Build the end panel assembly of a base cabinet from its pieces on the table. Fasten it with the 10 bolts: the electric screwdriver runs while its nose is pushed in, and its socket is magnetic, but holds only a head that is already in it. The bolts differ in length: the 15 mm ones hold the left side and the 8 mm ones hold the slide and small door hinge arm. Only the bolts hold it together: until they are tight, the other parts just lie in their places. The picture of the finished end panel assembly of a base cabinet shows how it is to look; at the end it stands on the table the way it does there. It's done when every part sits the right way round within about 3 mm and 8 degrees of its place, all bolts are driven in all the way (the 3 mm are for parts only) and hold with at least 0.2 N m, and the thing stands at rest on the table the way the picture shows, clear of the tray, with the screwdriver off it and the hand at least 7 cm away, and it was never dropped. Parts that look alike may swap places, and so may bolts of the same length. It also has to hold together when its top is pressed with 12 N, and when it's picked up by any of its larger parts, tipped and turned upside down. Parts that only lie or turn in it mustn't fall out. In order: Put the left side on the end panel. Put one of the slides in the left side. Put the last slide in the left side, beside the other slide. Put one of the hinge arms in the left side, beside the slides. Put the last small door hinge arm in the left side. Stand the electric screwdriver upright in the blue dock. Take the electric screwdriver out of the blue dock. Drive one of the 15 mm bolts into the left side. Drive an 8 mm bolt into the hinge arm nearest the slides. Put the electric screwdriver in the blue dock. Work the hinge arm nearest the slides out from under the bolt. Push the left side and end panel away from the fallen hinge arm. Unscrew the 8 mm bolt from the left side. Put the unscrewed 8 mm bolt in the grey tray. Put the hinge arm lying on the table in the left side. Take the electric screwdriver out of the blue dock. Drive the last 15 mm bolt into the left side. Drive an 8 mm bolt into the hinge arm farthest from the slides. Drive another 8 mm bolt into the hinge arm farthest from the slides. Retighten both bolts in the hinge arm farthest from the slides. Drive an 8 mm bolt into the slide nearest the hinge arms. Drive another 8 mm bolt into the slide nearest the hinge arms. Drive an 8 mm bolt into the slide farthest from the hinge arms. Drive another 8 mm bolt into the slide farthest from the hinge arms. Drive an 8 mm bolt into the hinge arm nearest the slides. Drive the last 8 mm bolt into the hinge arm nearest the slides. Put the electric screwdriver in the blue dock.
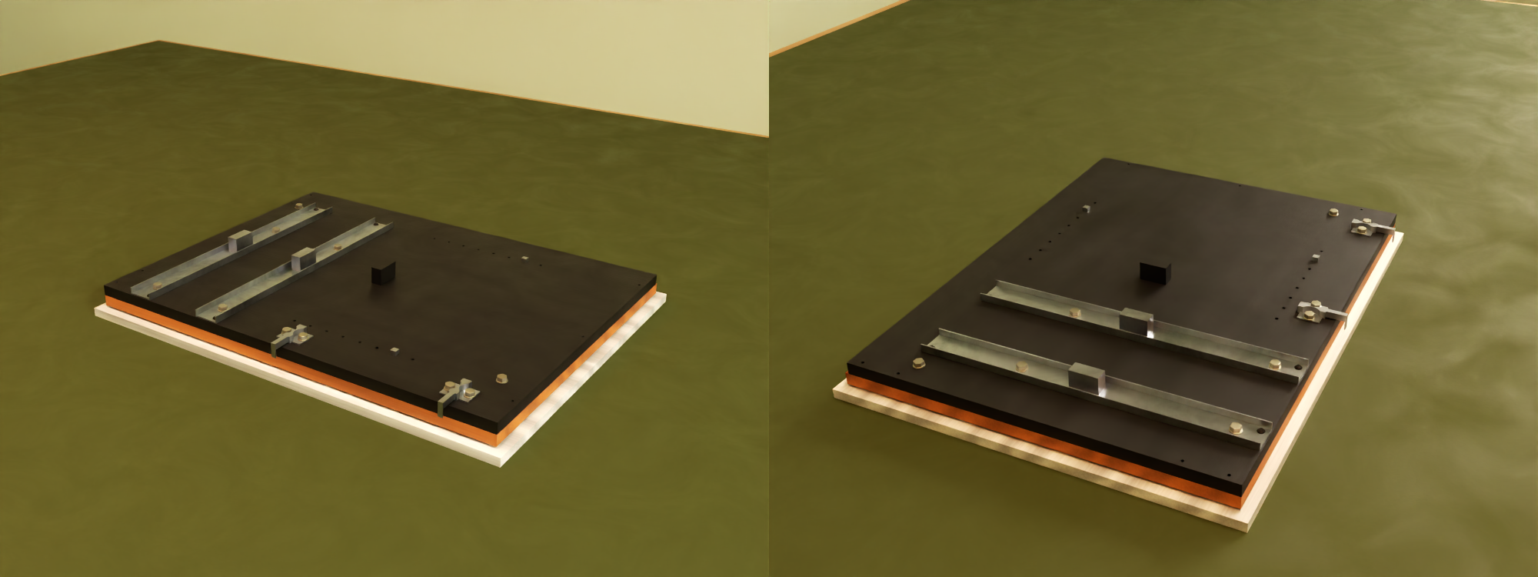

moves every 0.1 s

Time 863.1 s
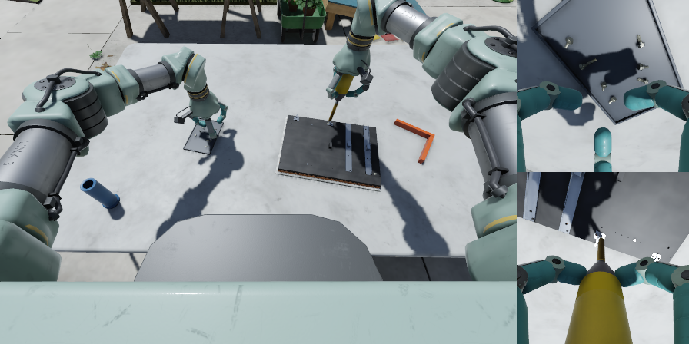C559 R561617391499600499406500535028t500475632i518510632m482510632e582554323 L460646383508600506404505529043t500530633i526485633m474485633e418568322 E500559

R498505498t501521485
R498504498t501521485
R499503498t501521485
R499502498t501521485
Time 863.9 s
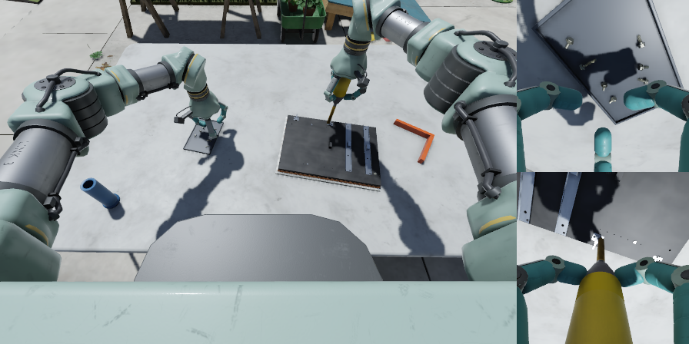C558 R562619387499600498406500535028t500475632i518510632m482510632e582555320 L461645379508600506404505529043t500530633i526485633m474485633e419568318 E500559

Rt501521485
Rt501521485
Rt501521485
Rt501521485i473483475
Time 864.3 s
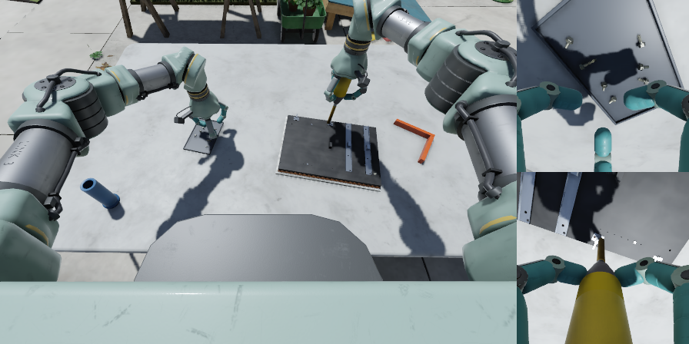C559 R561620391499600498406500535028t500475632i518510632m482510632e581555324 L460646383508600506404506529043t500530633i526485633m474485633e418568322 E500559

Rt501521485
Rt501521485
R500497498500502499500t501521485i473483474
R500498498500511499500t501521485
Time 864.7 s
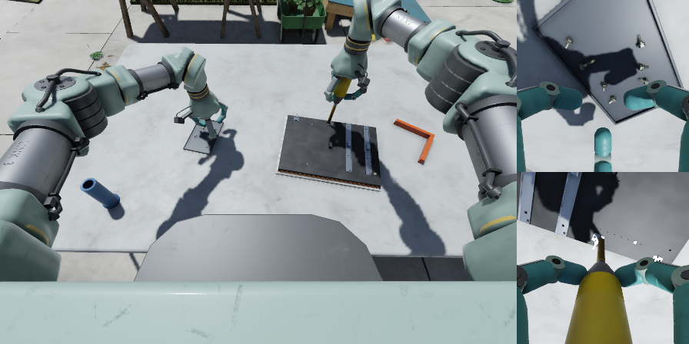C559 R561620391499600498407500536028t500475632i518510632m482510632e581555324 L460646383508600506404505529043t500530633i526485633m474485633e418568322 E500559

R500498498500523499500t501521485
R500498498500540500500t501521485
R501499498500551500500t501521485i473483475
R501499498500544500500t501521485
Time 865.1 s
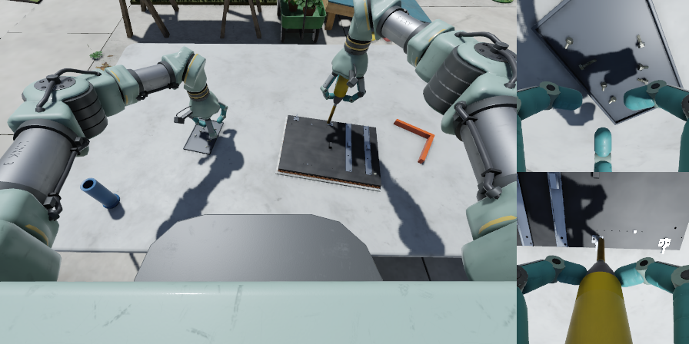C559 R562619387499600498427501569028t500475632i518510632m482510632e582555319 L461645379508600506404506529043t500530633i526485633m474485633e420568317 E500559

R500499497500525500500t501521485i473483474
R499499497500492500500
R499499497500463500500t501521485
R498499497500442500500t501521485m522486482
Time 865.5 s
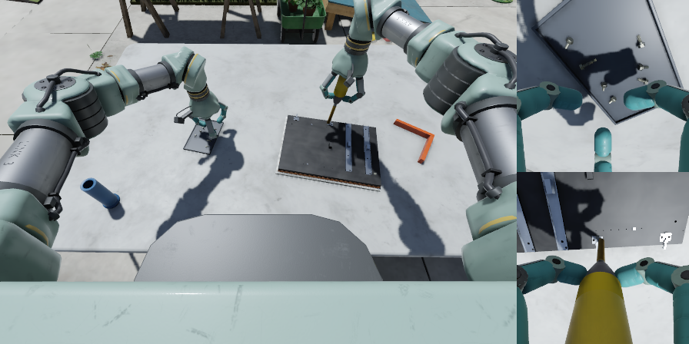C558 R562619387499600498423501564028t500475632i517510632m482510632e582556319 L461645379508600506404506529043t500530633i526485633m474485633e420568318 E500559

R498499497500432500500t501521485
R498499497500428500500t501521485i474483475
R499499497500429500500t501521485
R499498497500443500500t501521485
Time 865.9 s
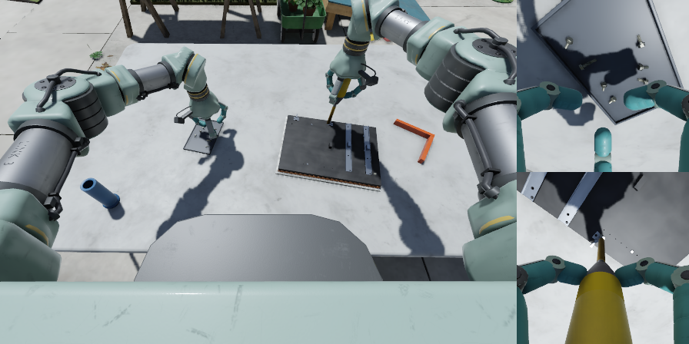C559 R562620387500600498400500497028t500475632i518511632m482510632e581554320 L461645379508600506404506529043t500530633i526485633m474485633e420568317 E500559

R499497497500461500500t501521485
R499498497501489500500t501521485
R500498498501512500500t501521485
R500498498501528500500t501521485
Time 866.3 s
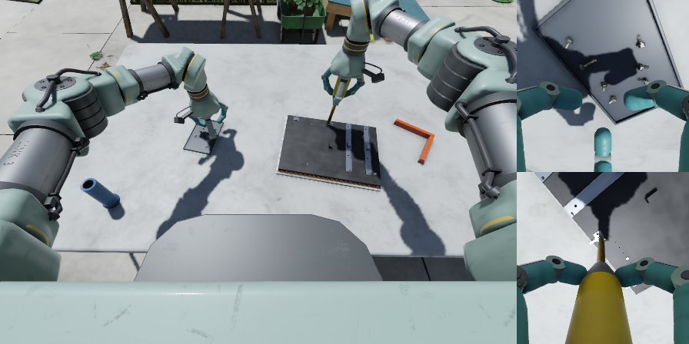C559 R561620386500600498401500483028t500475632i518510632m482510632e582553319 L461645379508600506404506529043t500530633i526485633m474485633e420568317 E500559

R500498499500536500500t501521485
R500498499500539500500t501521485
R500498499500540500500t501521485
R500498498500540500500t501521485
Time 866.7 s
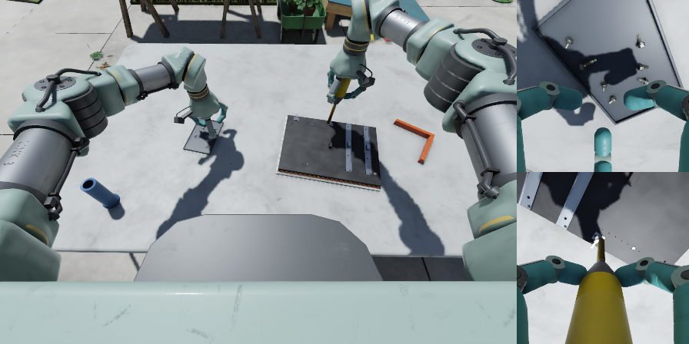C559 R562620387500600498402500518028t500475632i518510632m482510632e581554320 L461645379508600506404505529043t500530633i526485633m474485633e420568317 E500559

R501498498500539500500t501521485
R501498498500534500500t501521485
R501498498500528500500t501521485
R500498498500518500500t501521485
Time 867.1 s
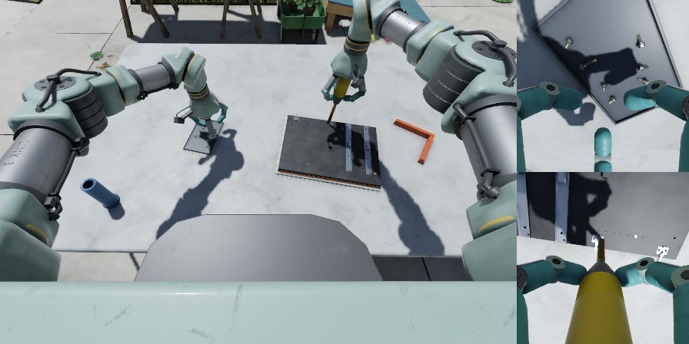C559 R562620387499600498415501552028t500475632i518510632m482510632e581555320 L461645379508600506404505529043t500530633i526485633m474485633e420568317 E500559

Rt501521485
Rt501521485
Rt501521485
Rt501521485
Rt501521485
Rt501521485
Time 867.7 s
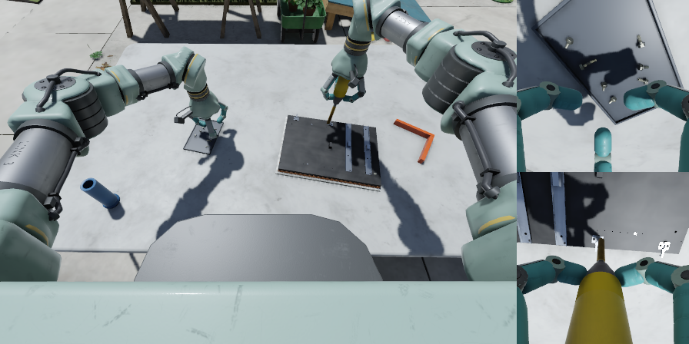C559 R562620387499600498420501559028t500475632i518510632m482510632e581555320 L461645379508600506404505529043t500530633i526485633m474485633e420568317 E500559

Rt501521485
Rt501521485
R500498497500493500500t501521485
R499498497500484500500t501521485
R499498497500470500500t501521485
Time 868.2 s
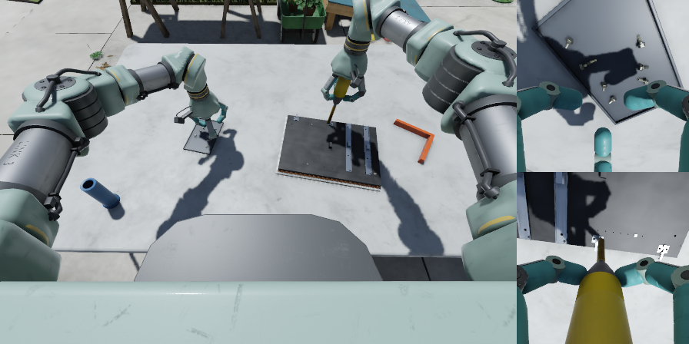C559 R562620387499600497415501552028t500475632i517511632m482510632e581555320 L461645379508600506404506529043t500530633i526485633m474485633e420568317 E500559

R498498497500458500500t501521485
R498498497500449500500t501521485
R498499496500445500500t501521485m522487482
R498499496500443500500t501521485
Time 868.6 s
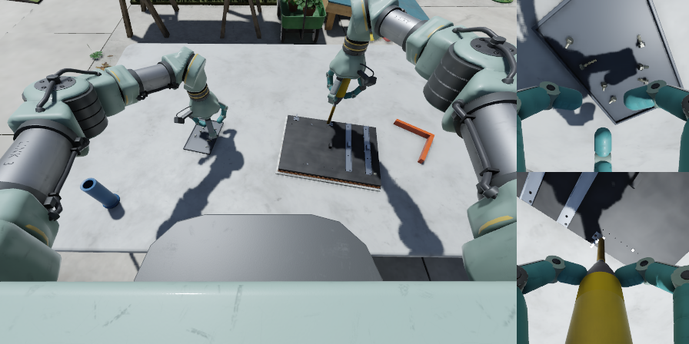C559 R561620387500600497400500504028t500475632i517511632m482510632e581554320 L461645379508600506404506529043t500530633i526485633m474485633e420568318 E500559

R499499496500443500500t501521485
R499499496500443500500t501521485
R499499496500443500500t501521485
R499499496500443500500t501521485
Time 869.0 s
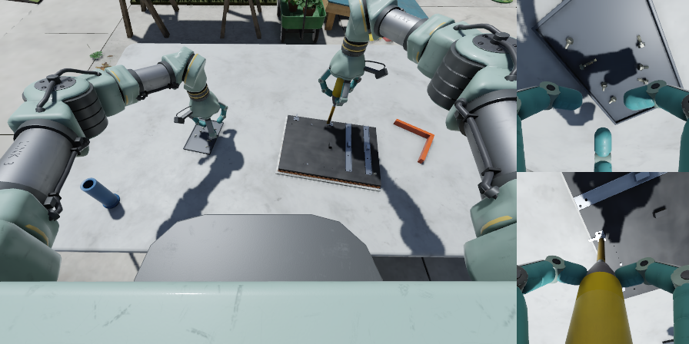C558 R561620386502600498415500447028t500475632i518511632m482510632e581552320 L461645379508600506404506529043t500530633i526485633m474485633e420568318 E500559

R500499496500442500500t501521485
R500499496500442500500t501521485
R500499496500442500500t501521485
R501499496500443501500t501521485
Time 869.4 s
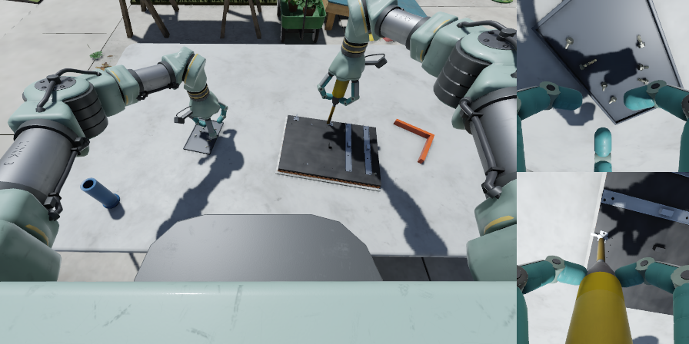C558 R561620386503600499460500408028t500475632i518511632m482510632e583551319 L461645379508600506404506529043t500530633i526485633m474485633e420568318 E500559

R501499497500443501500t501521485
R501499497500443501500t501521485
R501499497500443500500t501521485
R501499497500443500500t501521485i474483476
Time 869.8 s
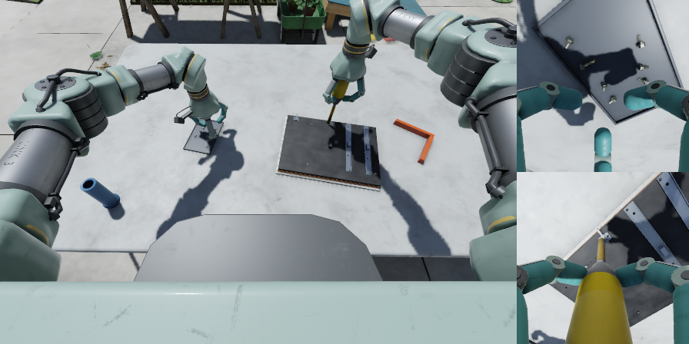C558 R561620386502600500511500401028t500475632i518511632m482510632e584550319 L461645379508600506404505529043t500530633i526485633m474485633e420568318 E500559

R501499497500443500500t501521485
R501499498500442500500t501521485
R501499498500442501500t501521485
R502499498500442501500t501521485
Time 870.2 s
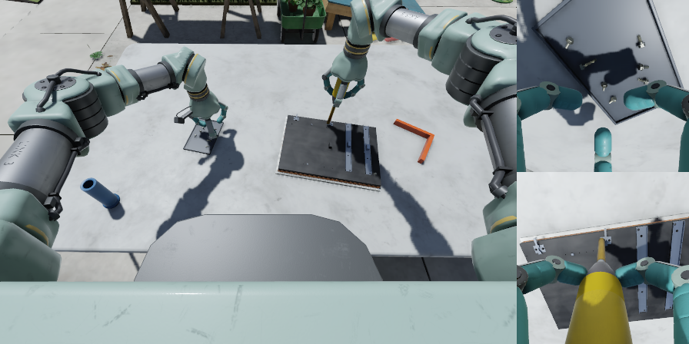C558 R562620386501600501571500429028t500475632i518511632m482511632e585548319 L461645379508600506404506529043t500530633i526485633m474485633e420568318 E500559

R502499498500443501500t501521485
R501499499500443500500t501521485
R501499499500443500500t501521485
R501499499500443500500t501521485
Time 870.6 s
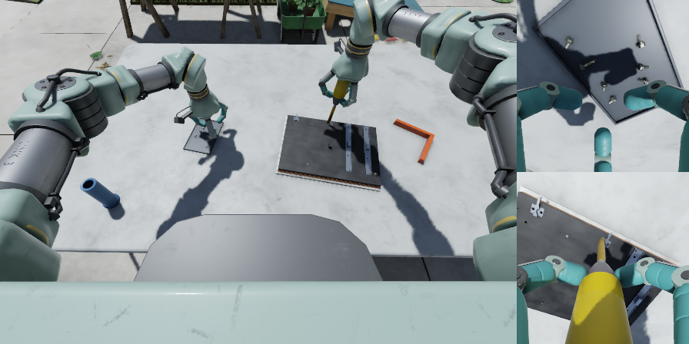C558 R562620386500600502596500474028t500475632i518511632m482511632e586548318 L461645379508600506404505529043t500530633i526485633m474485633e420568318 E500559

R501499499500443500500t501521485
R501499499500450500500t501521485
R500499499500459500500t501521485i474482475
R500499499500473501500t501521485
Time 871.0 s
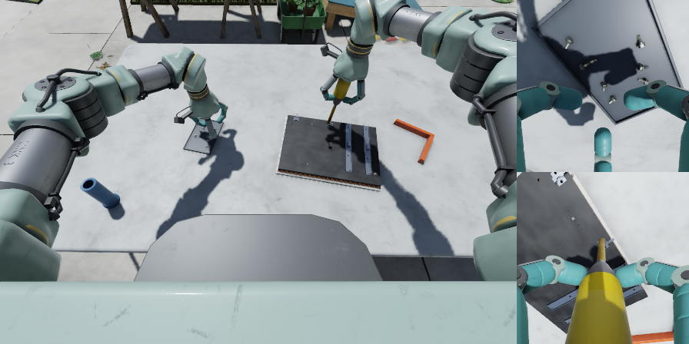C558 R562620386499600502595500531028t500475632i518511632m482510632e586547318 L461645379508600506404506529043t500530633i526485633m474485633e420568318 E500559

Rt501521485
Rt501521485i474482476
Rt501521485
R499499498500499500500t501521485i474482475
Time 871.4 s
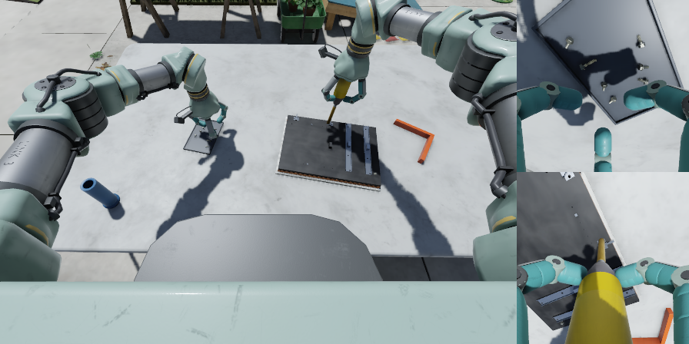C558 R563620386498600501592501539028t500475632i518511632m482510632e585547318 L461645379508600506404505529043t500530633i526485633m474485633e420568318 E500559

Rt501521485
Rt501521485
Rt501521485
Rt501521485
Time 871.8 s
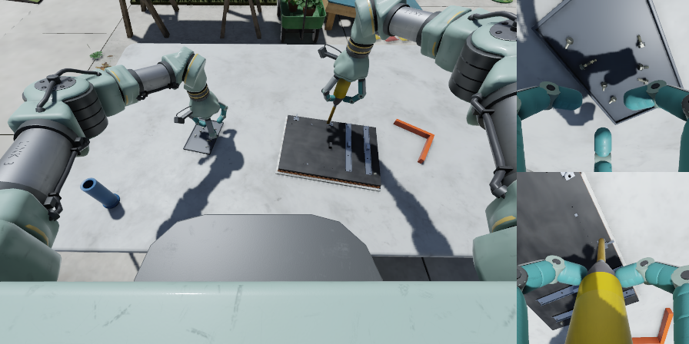C558 R562620386499600501592501540028t500475632i517511632m482510632e585547319 L461645379508600506404505529043t500530633i526485633m474485633e420568318 E500559

Rt501521485
R500486497t501521485
R499469497t501521485
R499461497i474482476
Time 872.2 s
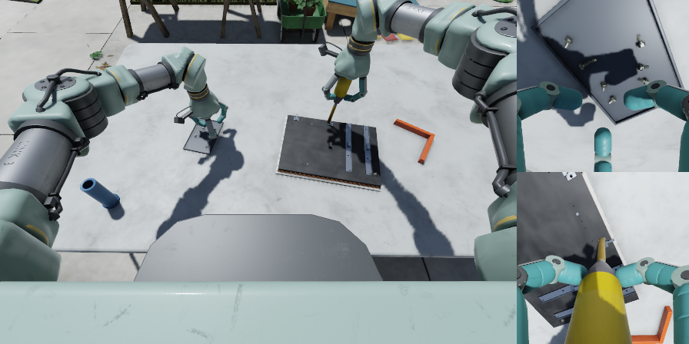C559 R561617390499600501592501540028t500475632i518510632m482510632e584547322 L460646383508600506404506529043t500530633i526485633m474485633e418568322 E500559

R499464498t501521484i474482474m522487482
R500478497t501521484
Rt501521484
Ri474482475
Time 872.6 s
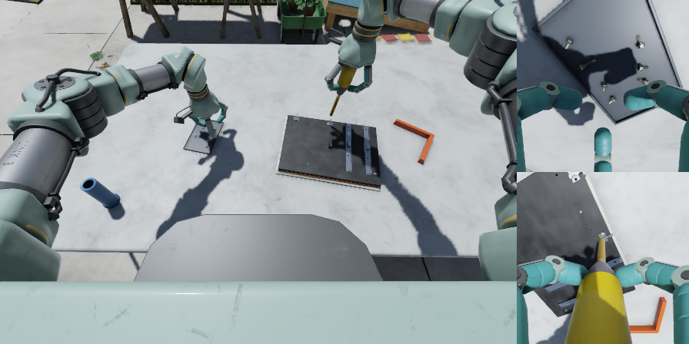C558 R562610386498600501592501540028t500475632i518510632m482511632e586541318 L461645379508600506404505529043t500530633i526485633m474485633e419567318 E500559

hold
R499497498
hold
hold
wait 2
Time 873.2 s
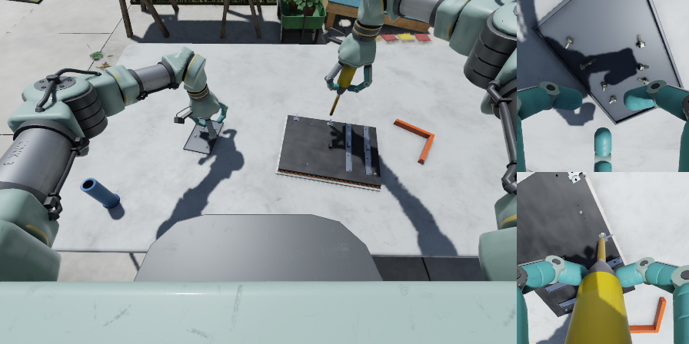C559 R562609386498600501592501540028t500475632i518510632m482511632e586541318 L461645379508600506404505529043t500530633i526485633m474485633e419568317 E500559

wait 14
R500499498500497500500
R501501498500494500500
R501505498500490500500
R502508499500486500500
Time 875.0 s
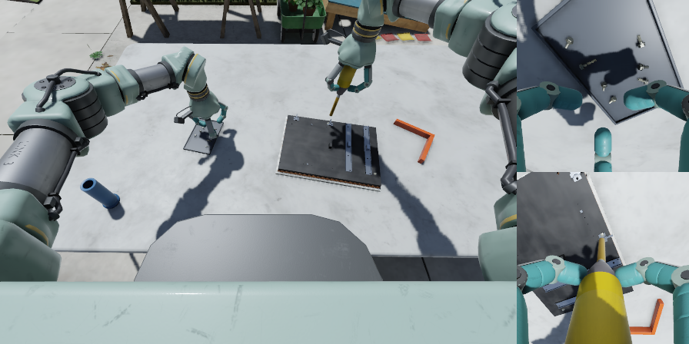C559 R561611390498600501590501543028t500475632i518510632m482511632e585542322 L460646383508600506404505529043t500530633i526485633m474485633e418568322 E500559

R501508498500486500500
R501507498500487500500
R500504497500491500500
hold
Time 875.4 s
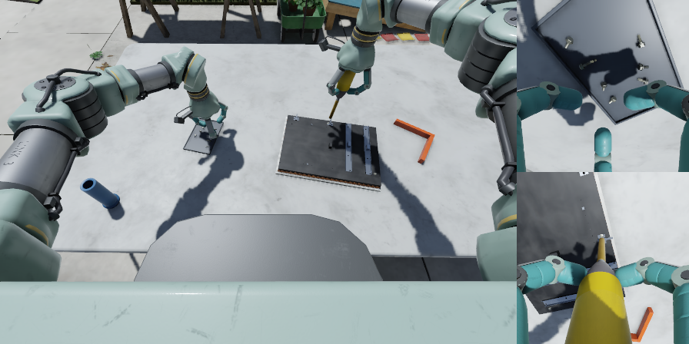C559 R562614390498600501583501556028t500475632i518510632m482511632e585544322 L460646383508600506404505529043t500530633i526485633m474485633e418568322 E500559

hold
R500498498
hold
hold
hold
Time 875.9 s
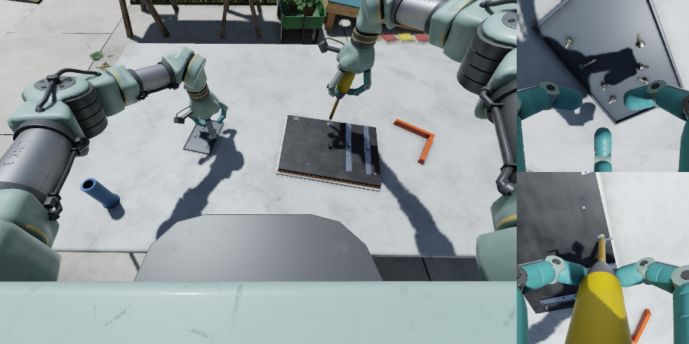C559 R562615390498600501582501557028t500475632i518510632m482511632e584544323 L460646383508600506404505529043t500530633i526485633m474485633e418568322 E500559

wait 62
Ri474482474
hold
hold
Rt501521485i474482475
Rt501521485
hold
hold
hold
hold
hold
Ri474482474
hold
hold
Ri474482475
hold
hold
hold
Ri474482474
hold
hold
Ri474482475
hold
hold
Ri474482474
hold
hold
Ri474482475
hold
hold
Ri474482474
hold
R499498497
R499499495i474482475
R499501493
R499502492t501521484
R499502492500500499500t501521484
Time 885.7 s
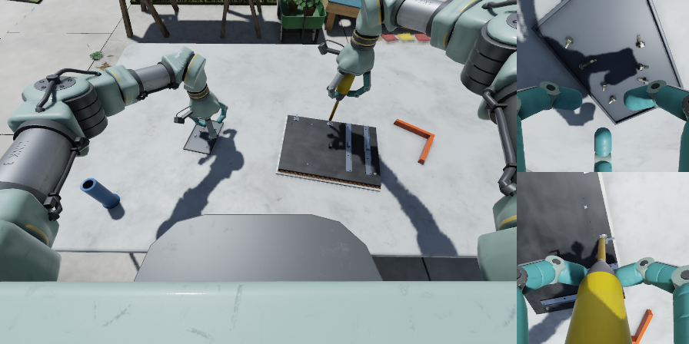C559 R562615389498600501582501557028t500475632i518510632m482511632e586544322 L460646383508600506404506529043t500530633i526485633m474485633e418568322 E500559

R499503492i474482474e499508501
R499503492499500499500 Le505502501
R500504492
R500502492t501521485i474482475
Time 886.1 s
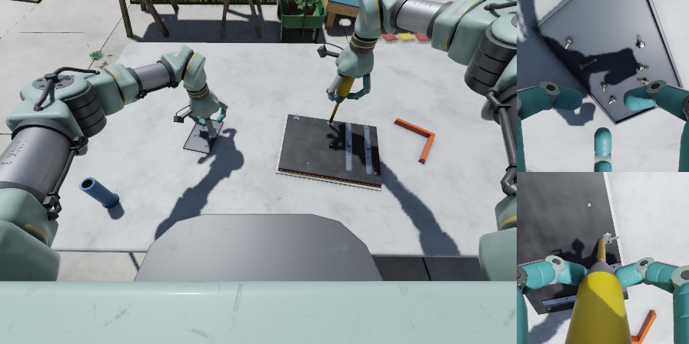C559 R562615388499600500582501558028t500475632i518510632m482511632e588543322 L461644384508600506404505528043t500530633i526485633m474485633e419567322 E500559

R500503493t501521485
R499505494
R499505496500500499500
R499504497
